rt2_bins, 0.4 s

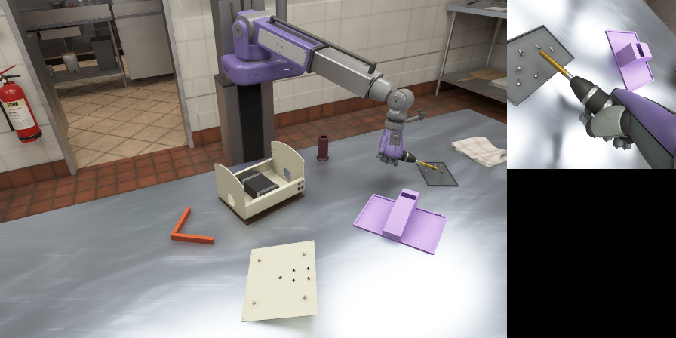R 684 253 37, -46 10 -88, 79 -41 -46, 0, tips 37 65 102, 19 31 75, 6 28 74, -8 26 68, -19 28 64. Base. Camera 1535 -523 711, -81 26 -53, 34 94 -6

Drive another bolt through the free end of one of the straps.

0 145 119 123 110 118 155 255 128 128 128 128 128 128 128 128 127 128 128 128 128 128 128 128 128 128
